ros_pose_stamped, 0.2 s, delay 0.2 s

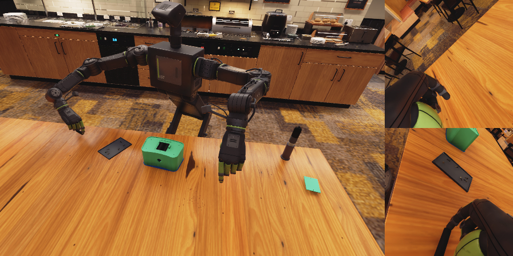R 491 -357 35, 1 1 -100, 11 99 1, 30, tips 15 15 124, 15 76 125, 6 45 62, -10 43 56, -22 42 51. L 582 501 252, 0 0 -100, -98 -21 0, 37, tips 15 -11 124, 15 -82 125, 6 -43 74, -10 -40 66, -21 -39 59. Base. Camera 1033 588 748, -73 -33 -59, -44 90 5
right_pose: {position: {x: 0.4914, y: -0.3565, z: 0.0351}, orientation: {x: 0.053, y: 0.999, z: 0.007, w: 0.003}}
right_gripper: {position: 0.0304}
right_thumb: {thumb_x: 0.0150, thumb_y: 0.0151, thumb_z: 0.1244}
right_index: {index_x: 0.0154, index_y: 0.0759, index_z: 0.1254}
right_middle: {middle_x: 0.0064, middle_y: 0.0452, middle_z: 0.0625}
right_ring: {ring_x: -0.0100, ring_y: 0.0427, ring_z: 0.0558}
right_little: {little_x: -0.0216, little_y: 0.0416, little_z: 0.0508}
left_pose: {position: {x: 0.5821, y: 0.5009, z: 0.2520}, orientation: {x: -0.779, y: 0.627, z: 0.001, w: 0.002}}
left_gripper: {position: 0.0366}
left_thumb: {thumb_x: 0.0149, thumb_y: -0.0110, thumb_z: 0.1243}
left_index: {index_x: 0.0149, index_y: -0.0821, index_z: 0.1254}
left_middle: {middle_x: 0.0064, middle_y: -0.0433, middle_z: 0.0740}
left_ring: {ring_x: -0.0097, ring_y: -0.0399, ring_z: 0.0656}
left_little: {little_x: -0.0215, little_y: -0.0392, little_z: 0.0593}
base: {forward: 0.0000, left: 0.0000, turn_left: 0.000}

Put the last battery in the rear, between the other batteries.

right_pose: {position: {x: 0.4907, y: -0.3567, z: 0.0596}, orientation: {x: 0.054, y: 0.999, z: 0.007, w: 0.003}}
right_gripper: {position: 0.0154}
right_thumb: {thumb_x: 0.0157, thumb_y: 0.0257, thumb_z: 0.1231}
right_index: {index_x: 0.0159, index_y: 0.0659, index_z: 0.1243}
right_middle: {middle_x: 0.0065, middle_y: 0.0452, middle_z: 0.0624}
right_ring: {ring_x: -0.0104, ring_y: 0.0428, ring_z: 0.0557}
right_little: {little_x: -0.0208, little_y: 0.0408, little_z: 0.0518}
left_pose: {position: {x: 0.5819, y: 0.5010, z: 0.2521}, orientation: {x: -0.779, y: 0.628, z: 0.001, w: 0.002}}
left_gripper: {position: 0.0371}
left_thumb: {thumb_x: 0.0149, thumb_y: -0.0104, thumb_z: 0.1243}
left_index: {index_x: 0.0149, index_y: -0.0814, index_z: 0.1254}
left_middle: {middle_x: 0.0064, middle_y: -0.0435, middle_z: 0.0737}
left_ring: {ring_x: -0.0097, ring_y: -0.0401, ring_z: 0.0649}
left_little: {little_x: -0.0215, little_y: -0.0392, little_z: 0.0594}
